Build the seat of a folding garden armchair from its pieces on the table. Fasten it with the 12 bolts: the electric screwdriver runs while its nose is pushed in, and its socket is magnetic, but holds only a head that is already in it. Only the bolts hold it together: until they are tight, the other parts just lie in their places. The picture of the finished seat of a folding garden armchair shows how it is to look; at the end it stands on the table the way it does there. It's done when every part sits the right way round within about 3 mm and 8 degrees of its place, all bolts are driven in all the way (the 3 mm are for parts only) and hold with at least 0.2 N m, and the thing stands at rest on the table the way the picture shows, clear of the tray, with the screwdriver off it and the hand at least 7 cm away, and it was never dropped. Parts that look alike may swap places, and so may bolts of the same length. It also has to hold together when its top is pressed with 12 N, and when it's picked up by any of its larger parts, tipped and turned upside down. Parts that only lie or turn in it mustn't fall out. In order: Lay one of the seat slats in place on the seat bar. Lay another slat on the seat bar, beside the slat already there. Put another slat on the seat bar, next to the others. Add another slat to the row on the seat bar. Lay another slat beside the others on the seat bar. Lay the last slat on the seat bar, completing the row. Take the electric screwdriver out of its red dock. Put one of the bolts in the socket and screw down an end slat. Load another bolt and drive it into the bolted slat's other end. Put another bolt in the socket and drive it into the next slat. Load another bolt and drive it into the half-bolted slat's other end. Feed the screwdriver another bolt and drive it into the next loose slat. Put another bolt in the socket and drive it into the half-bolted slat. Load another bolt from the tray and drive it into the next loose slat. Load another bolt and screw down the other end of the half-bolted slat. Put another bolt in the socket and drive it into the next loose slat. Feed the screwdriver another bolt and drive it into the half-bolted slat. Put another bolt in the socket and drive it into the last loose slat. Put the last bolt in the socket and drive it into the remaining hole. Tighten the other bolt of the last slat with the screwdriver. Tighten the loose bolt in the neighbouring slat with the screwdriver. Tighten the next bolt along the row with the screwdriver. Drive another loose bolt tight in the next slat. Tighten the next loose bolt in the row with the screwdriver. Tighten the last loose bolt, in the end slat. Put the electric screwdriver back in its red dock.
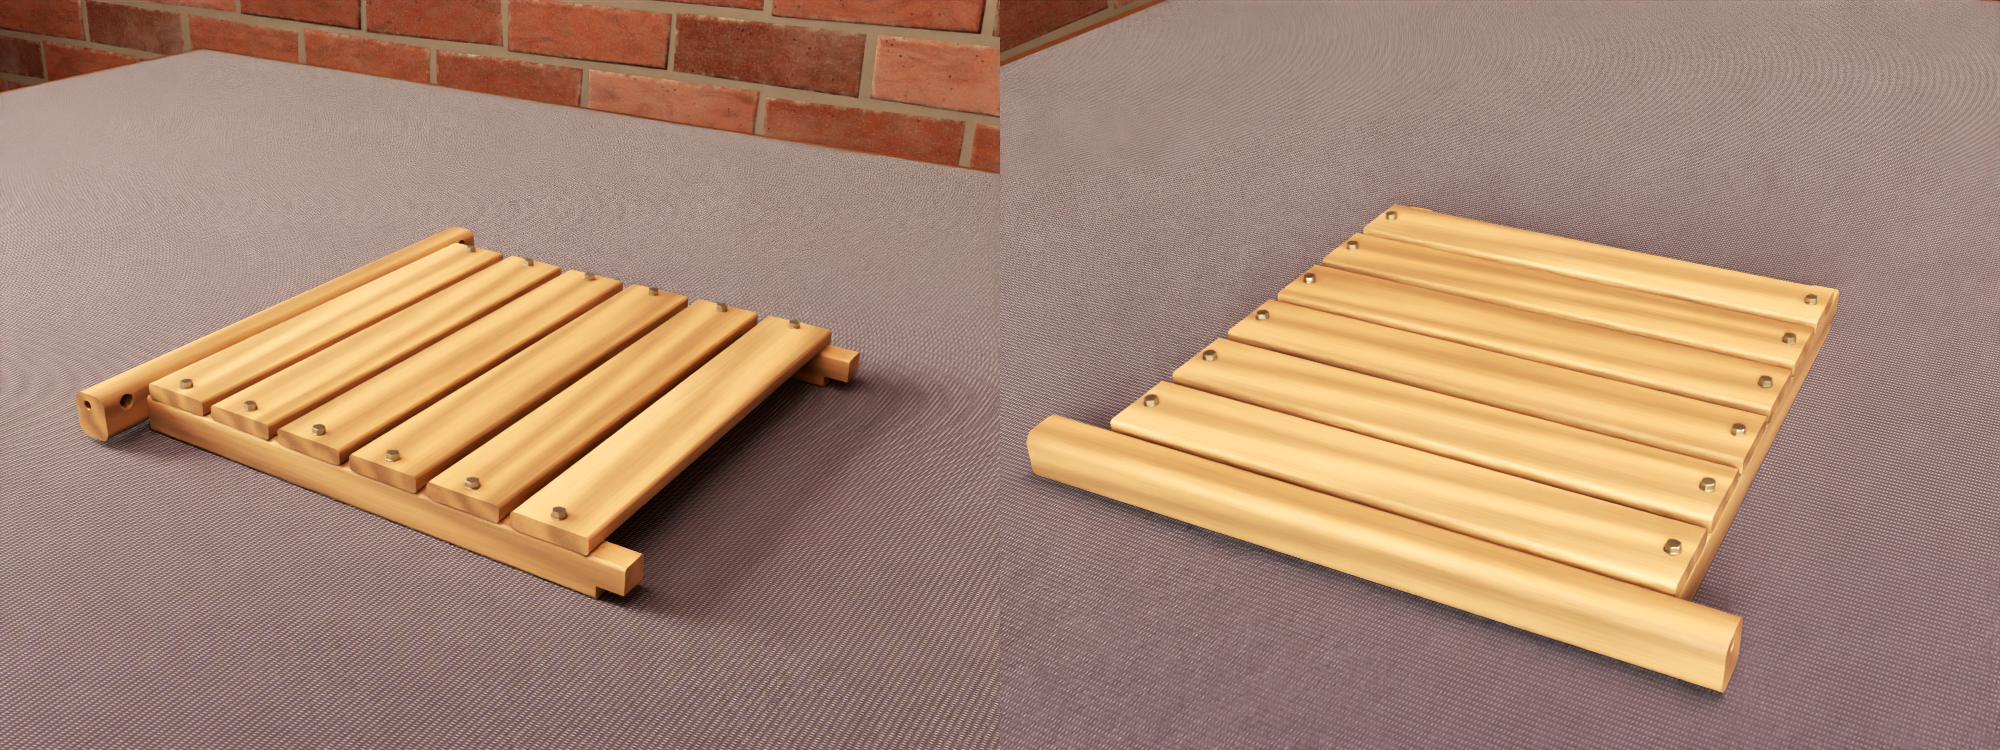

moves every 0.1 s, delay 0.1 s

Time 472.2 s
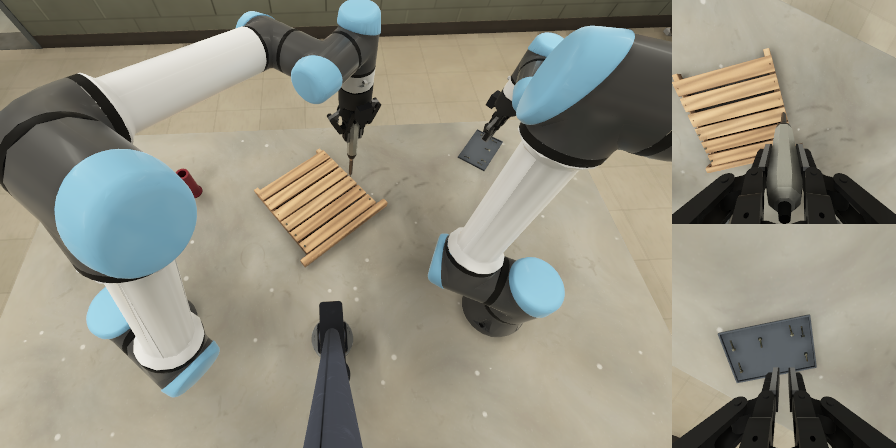C563 R622691422496600499427496432010 L512655393501600501591499541027

R510519507502497497500
R504514503
R501508501
R500503501
hold
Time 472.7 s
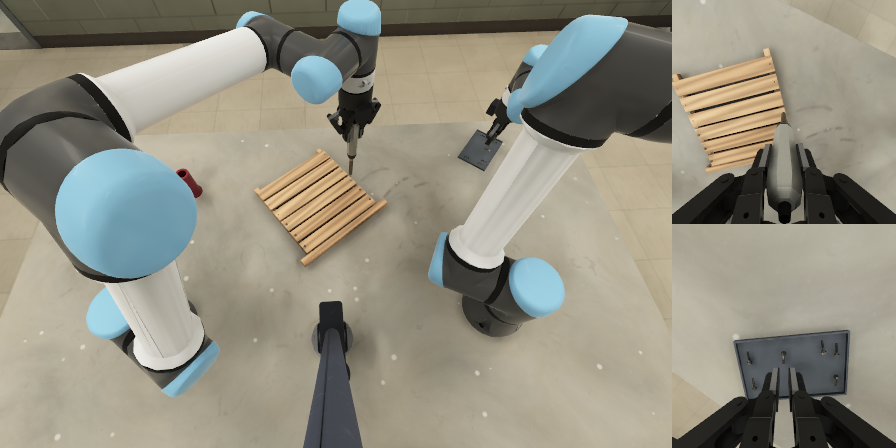C563 R628700425500600500432500427010 L512655393501600501591499541027

hold
hold
hold
hold
hold
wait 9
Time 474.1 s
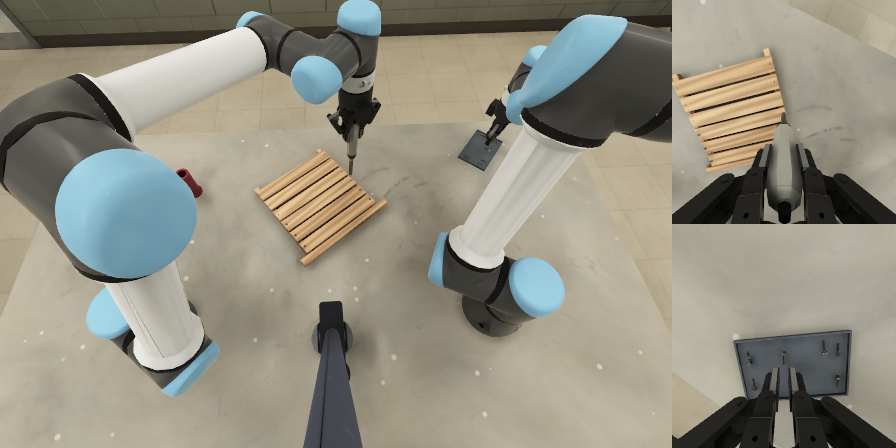C563 R628700425500600501432501427010 L512655393501600500591499541027

hold
hold
hold
hold
hold
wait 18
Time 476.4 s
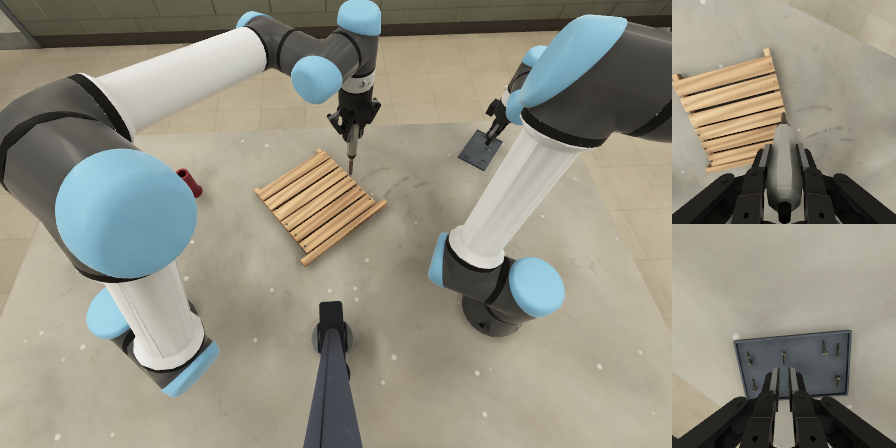C563 R628700425500600501432501427010 L512655393501600500591499541027

hold
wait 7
R500501500
R500503500 L500500499
R500504499 L500500498
R500505499 L501501498
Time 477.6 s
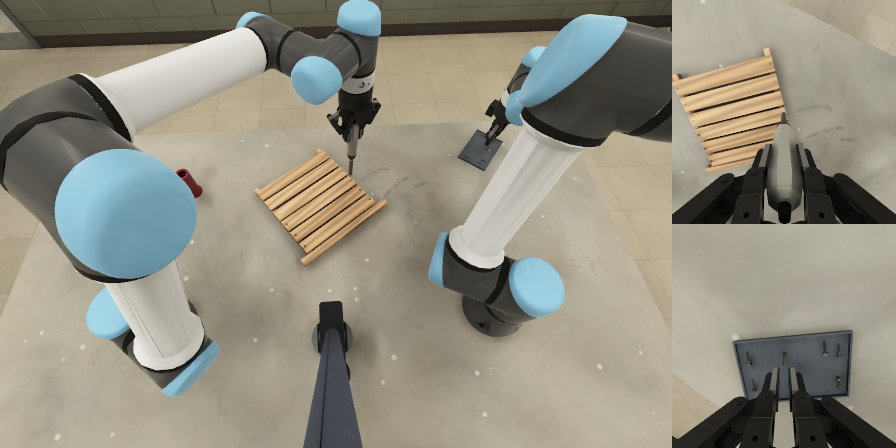C563 R628700425500600501432501427010 L512656393501600500591499541027

R500506500500501500500 L501501498
R500506501 L501501498
R500505500 L501500498
R500505500 L501500498
R500504500 L501500499
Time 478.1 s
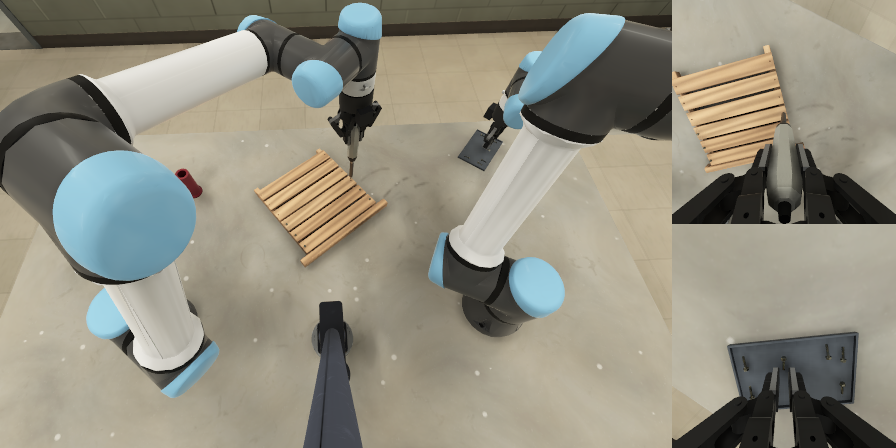C563 R628703425500600501431501428010 L513657392501600500591499541027

R500503500 L500500499
R500502500 L500501499
R500502500 L500501500
R500502500 L500501500
R500502500 L500501500
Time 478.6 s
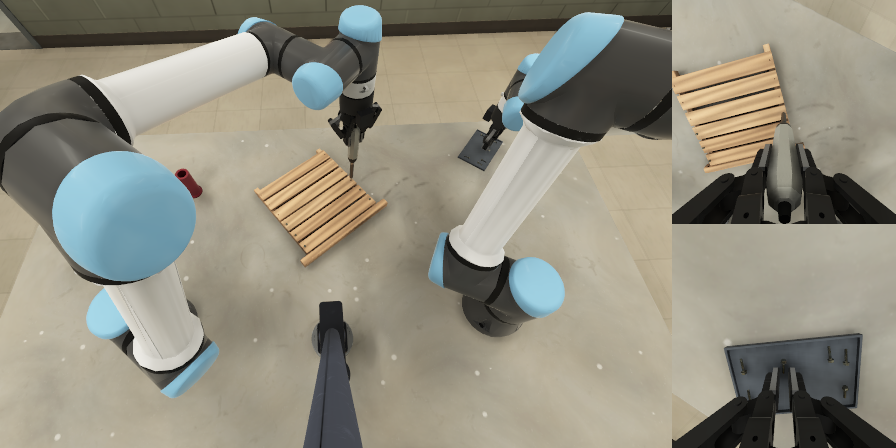C563 R628705425500600501431501428010 L513657391501600501591499541027

R500502500 L500501500
R500502500 L500501500
R500501500500500500503 L500501500
R500500500500500500503 L500501500
R500500500500500500503
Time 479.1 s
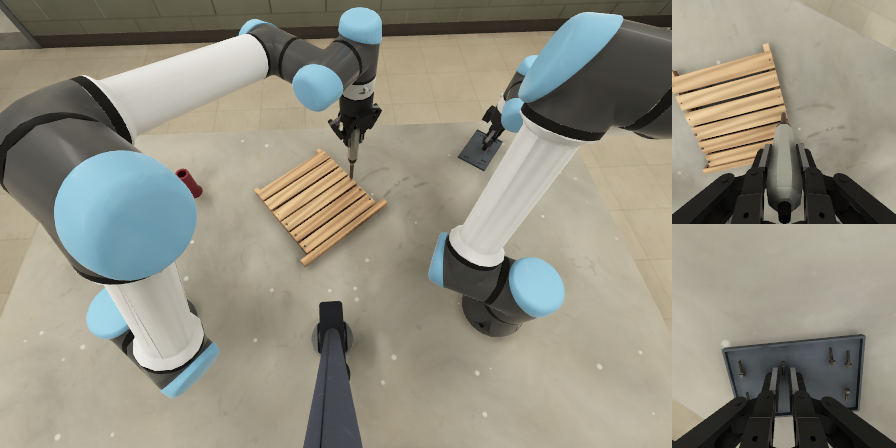C563 R628706425500600501431501428010 L513658391501600501591499541027

R500500500500500500495
hold
hold
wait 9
R501500500
hold
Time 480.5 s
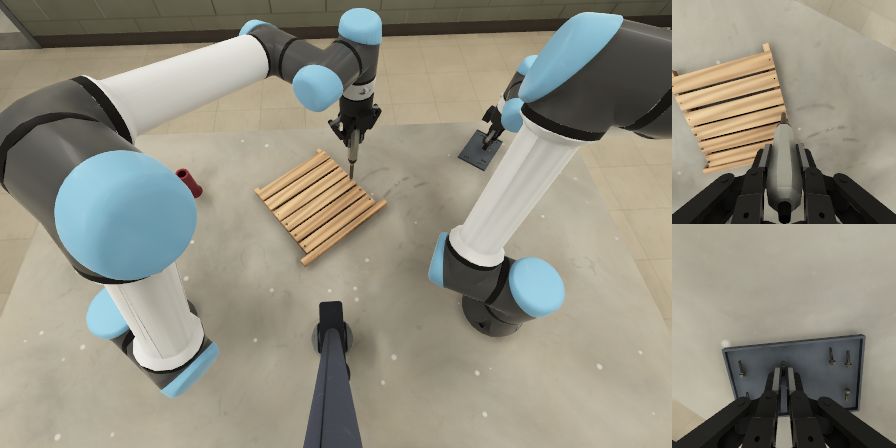C563 R628706425500600501431501428005 L513658391501600501591499541027

R501500499
R501500498
R501501498
R501501499
hold
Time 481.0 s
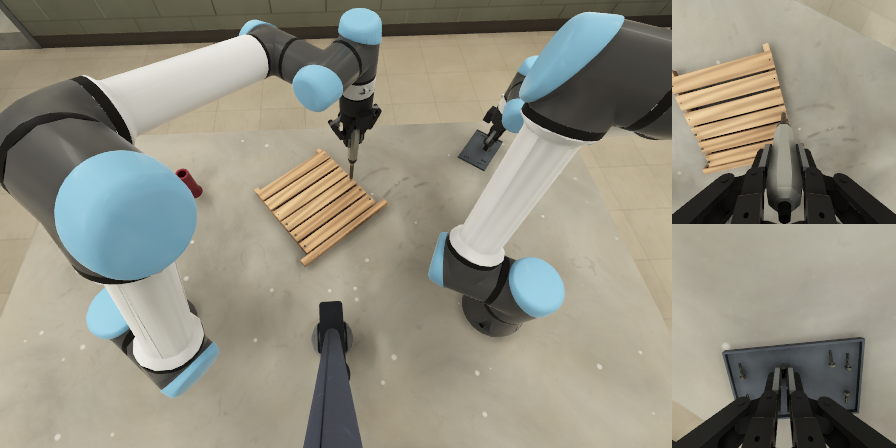C563 R628706425500600501431501427005 L513658391501600500591499541027

R500501500
R500502500
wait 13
R500501500
R500500500
hold
hold
hold
R500500500500500500494
hold
hold
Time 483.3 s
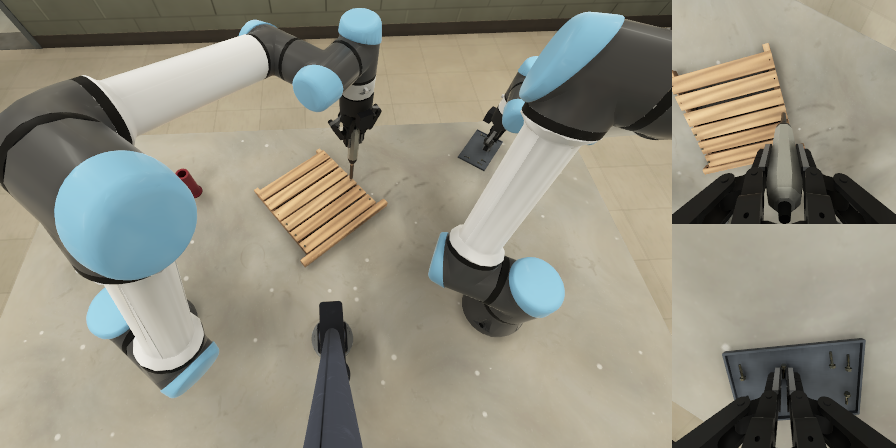C563 R628706424500600501431501427005 L513658391501600501591499541027

hold
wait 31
R500499500 L500500500
R500497500
R500492500 L500501500
R500485499 L500501500
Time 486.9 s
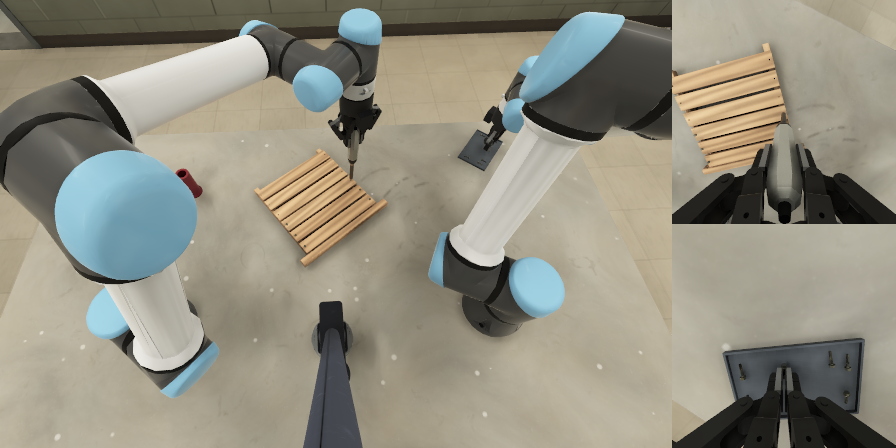C563 R628706424500600501431501427001 L513659391501600500591499541027

R498477498500501500500 L500501500
R493470496500502501500 L500501500
R485469492499506503500 L500501500
R476472487499513505500 L500501500
R467478482499519508500
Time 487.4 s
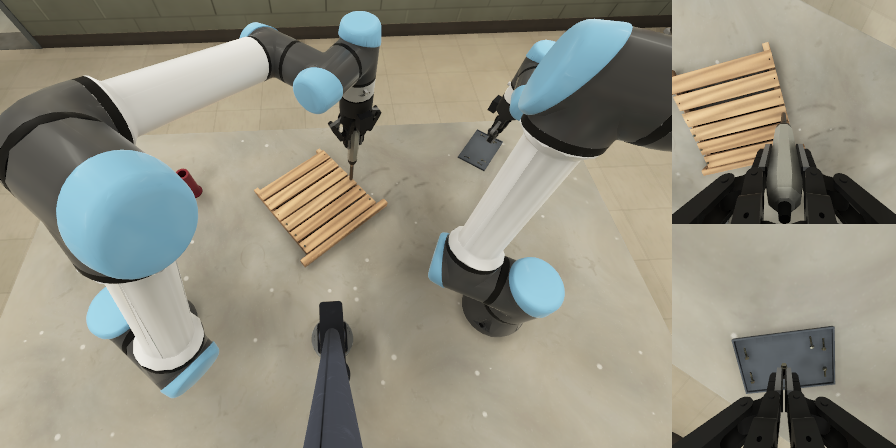C563 R625693422499600501428500431001 L513660391501600500591499541027

R461483478499524511500 L500500500
R457489476497527512500 L500500500
R456492476495528513500
R456494476494527513500 L499500500
R456495476492527513500
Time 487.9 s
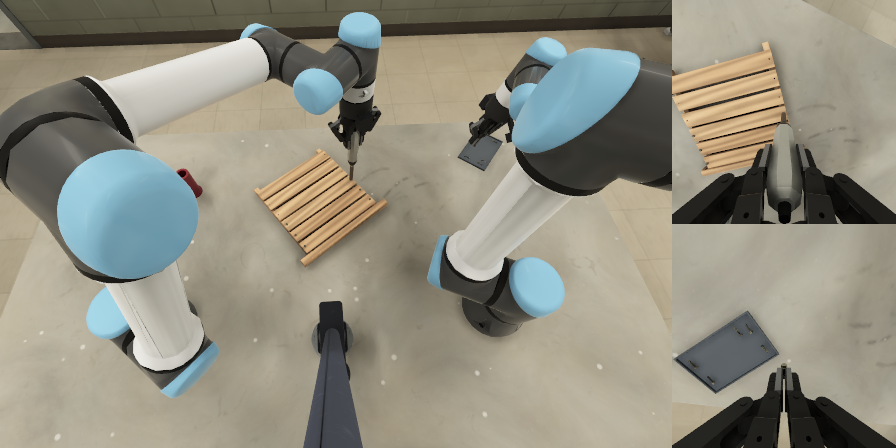C563 R604685411481598502406483469001 L513660391501600500591499541027

R455497476490527513500
R455498476489526512500 L500500499
R455499476488526512500 L501500499
R455500476486526512500 L502500500
R455501475485525512500 L502500501499500500500
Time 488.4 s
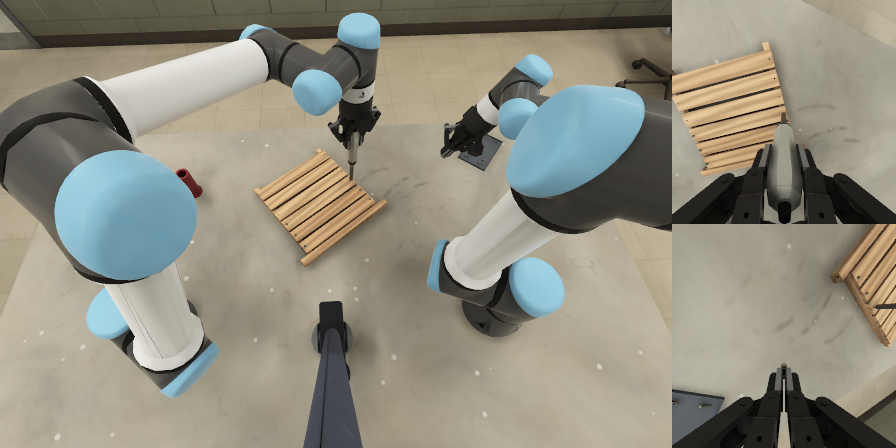C563 R579683399461592501410462522001 L513660391501600501591499541027

R456502475484524511500 L500500502
R455503475482523511500 L498500502
R456505476481523510500 L497500501
R456506476480522510500 L498500499
R455508476479521509500 L499500497
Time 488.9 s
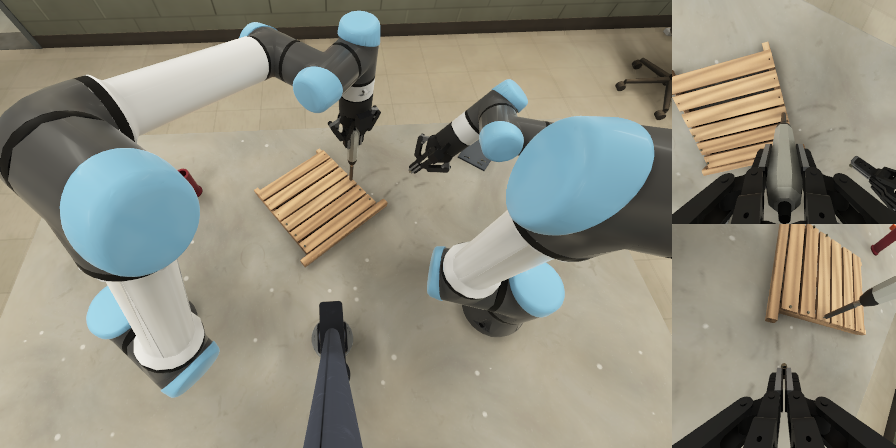C563 R557684387444583496436460565001 L513660392501600499591499541027

R456510476478520509500 L501500497
R457512477478520508500 L503500499
R460514479480517507500 L503500501
R463517481483513506500 L501500503
R471518485488510505500 L499500503
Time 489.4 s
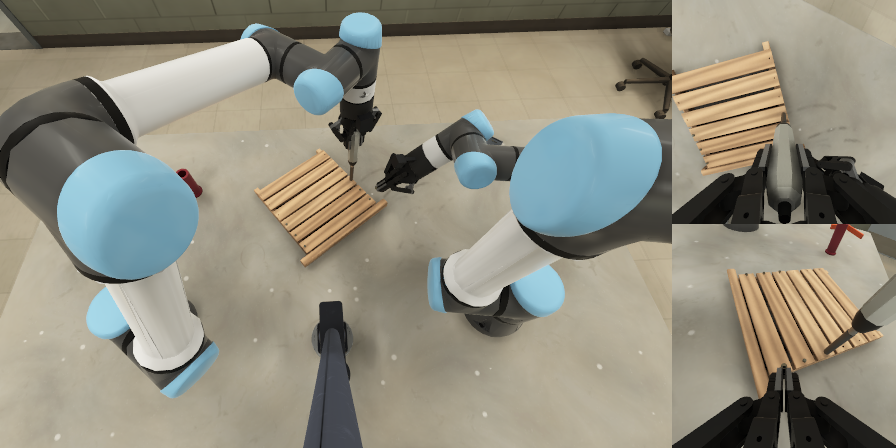C563 R531690374429569489474488596001 L513660391500600500591500541027

R481517490493506503500 L497500502
R490515495 L496500499
R496512498499501501500 L498500496
R499508500 L500500496
R500506500 L503500498
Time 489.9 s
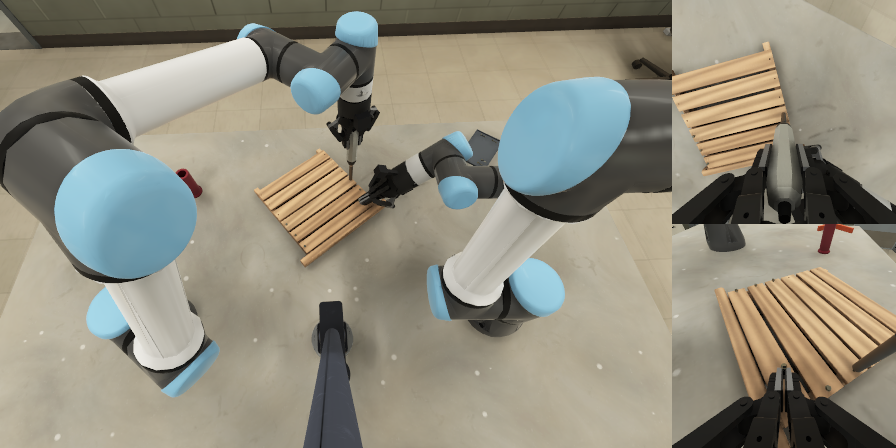C563 R521698369424564488483499599001 L512660391501600500591499541027

R500505500 L503501501
R500503500 L501501501
R500503500 L500502501
R500504500 L500503501
L500504500
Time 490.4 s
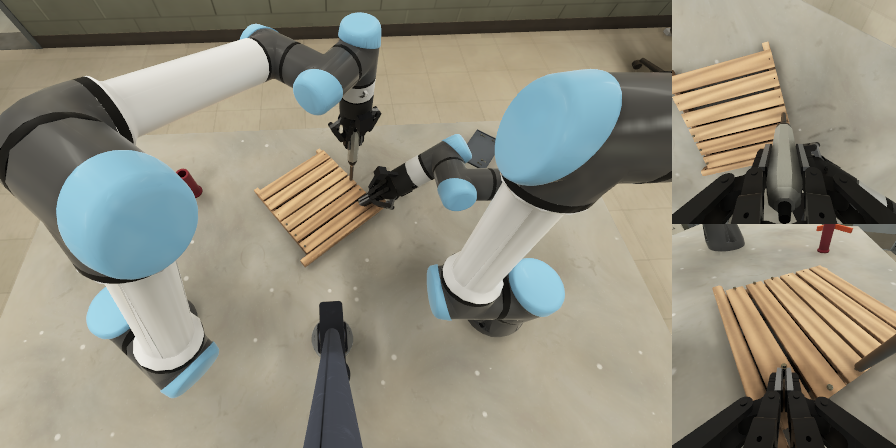C563 R521699370424564488484500599001 L513660391501600501591499541027

L500504500
hold
hold
L500504500
hold
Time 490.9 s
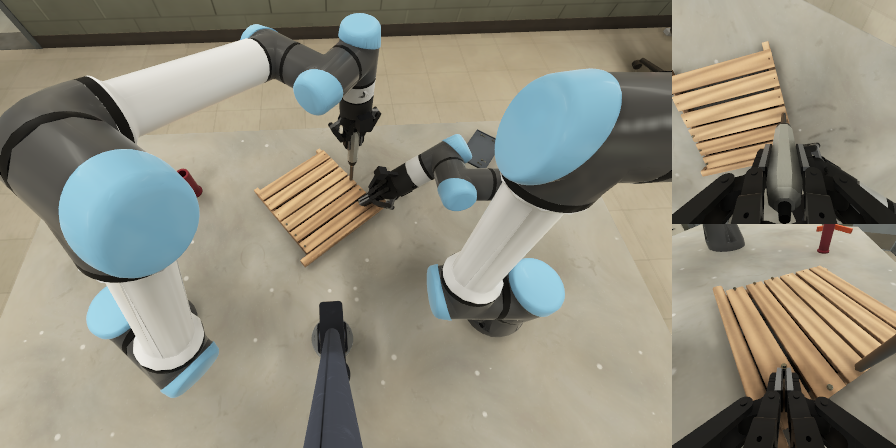C563 R521699370424564488484500599001 L513661391501600500591499541027

hold
hold
L500504500
hold
hold
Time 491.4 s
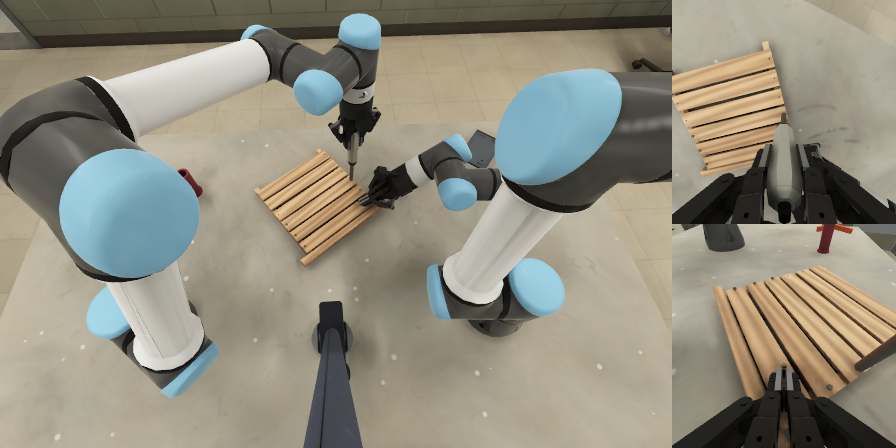C563 R521699370424564488484500599001 L513661391501600500591499541027

hold
hold
hold
hold
hold
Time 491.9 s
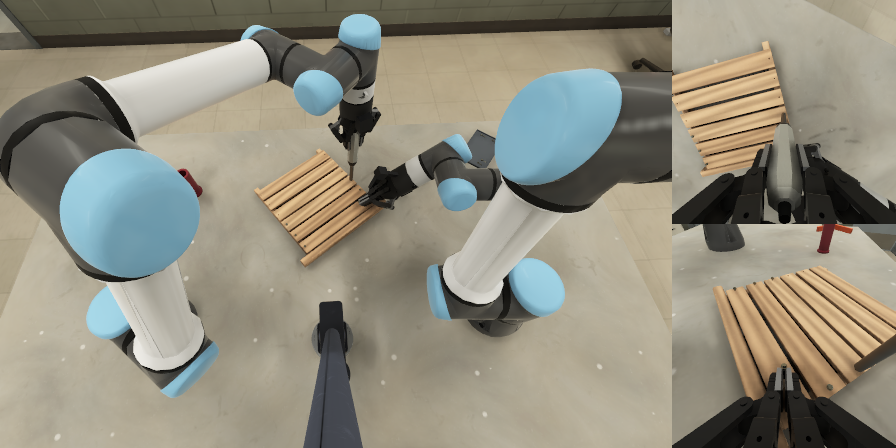C563 R521699370424564488484500599001 L513661391501600500591499541027

hold
hold
hold
hold
hold
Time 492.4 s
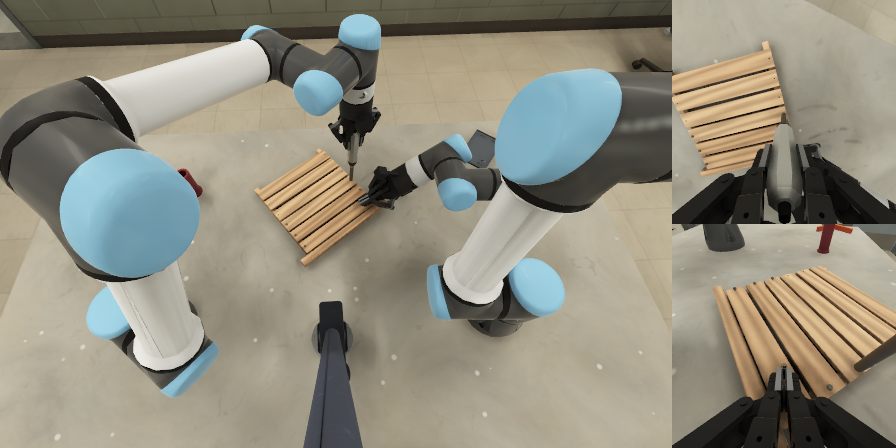C563 R521699370424564488484500599001 L513661391501600500591499541027

hold
L500503500
hold
hold
hold
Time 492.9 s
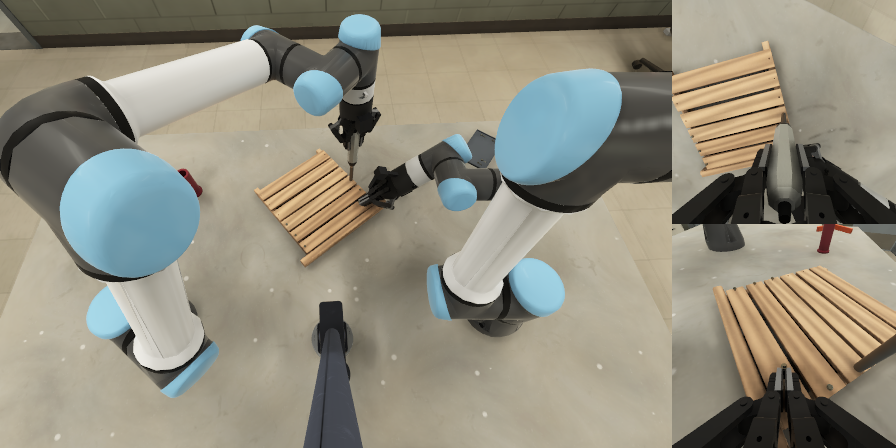C563 R521699370424564488484500599001 L513661391501600500591499541027

hold
hold
hold
L500503500
hold
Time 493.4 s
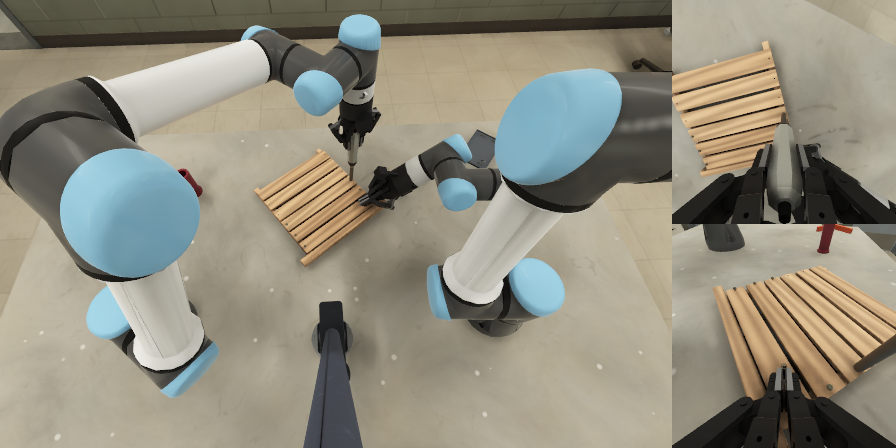C563 R521699370424564488484500599001 L513661391501600500591499541027

L500504500
hold
L500504500
hold
hold
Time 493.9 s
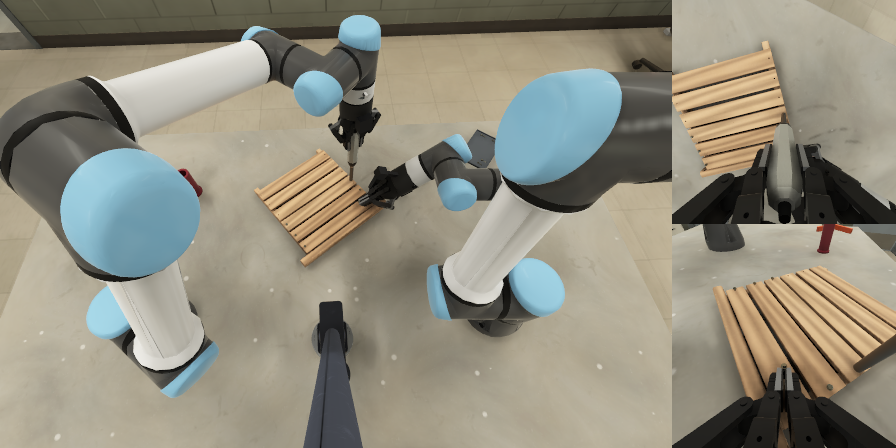C563 R521699370424564488484500599001 L513662391501600500591499541027

hold
hold
hold
hold
L500504500
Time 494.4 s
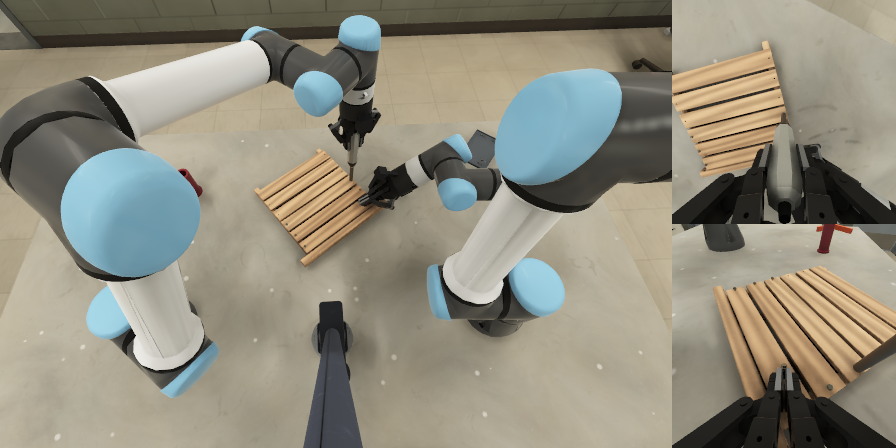C563 R521699370424564488484500599001 L513662391501600500591499541027

hold
hold
hold
hold
L500504500
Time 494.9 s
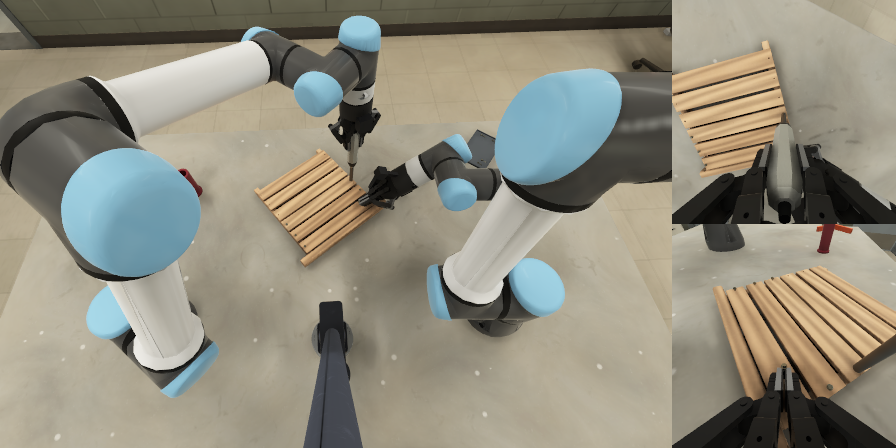C563 R521699370424564488484500599001 L513662391501600500591499541027

hold
hold
hold
hold
L500504500
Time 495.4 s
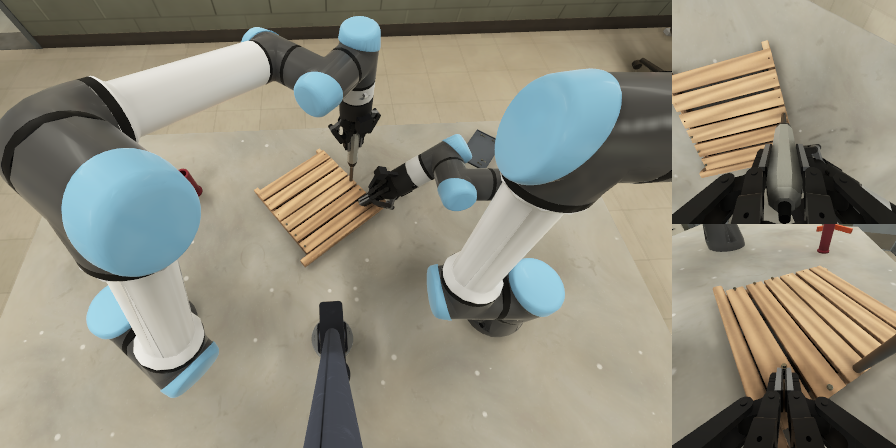C563 R521699370424564488484500599001 L513662391501600500591499541027

hold
L500504500
hold
hold
L500504500
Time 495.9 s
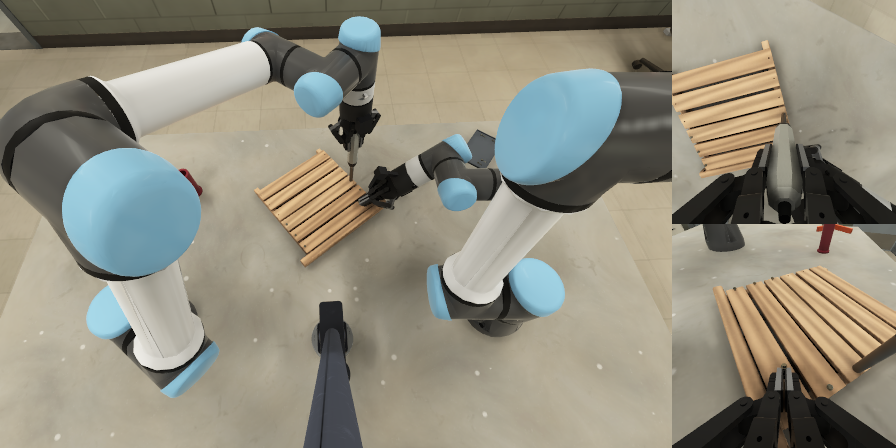C563 R521699370424564488484500599001 L513662391501600500591499541027

hold
hold
hold
hold
hold
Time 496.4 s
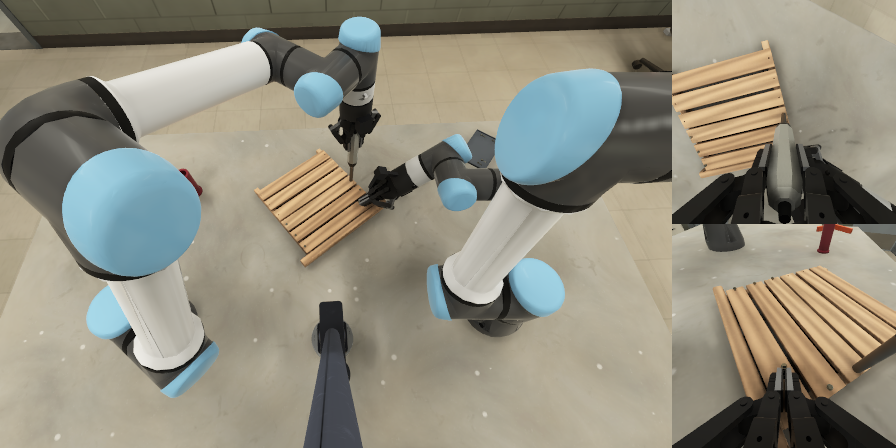C563 R521699370424564488484500599001 L513662391501600500591499541027

hold
hold
hold
hold
hold
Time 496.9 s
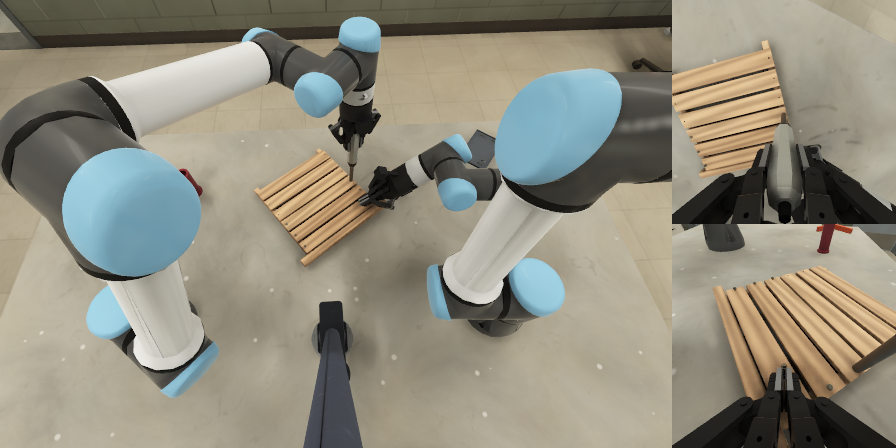C563 R521699370424564488484500599001 L513662391501600500591499541027

hold
hold
hold
hold
hold
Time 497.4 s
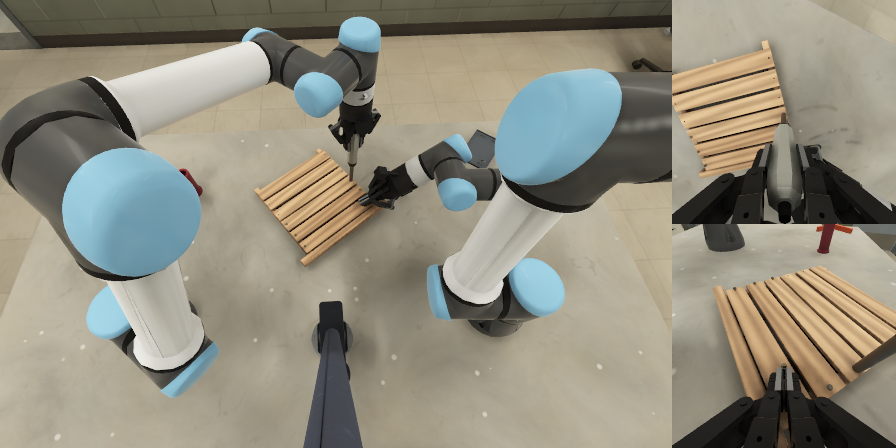C563 R521699370424564488484500599001 L513662391501600500591499541027

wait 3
L500503500
L500501500
L500497500
L500493500
L498487498500500499500
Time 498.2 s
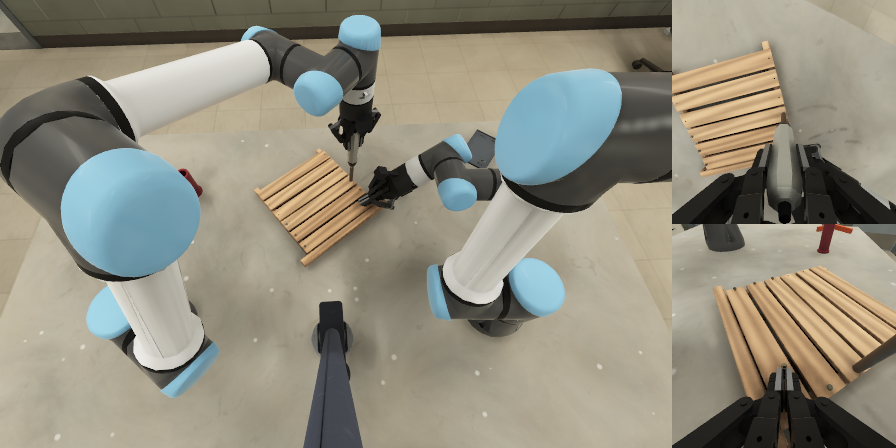C563 R521699370424564488484500599001 L513662391501600500591499541027

L495478496500500497500
R500503500 L487475489501499492500
L478475481501499486500
R500500500 L470476471502499480500
R500497500 L464481462503499476500
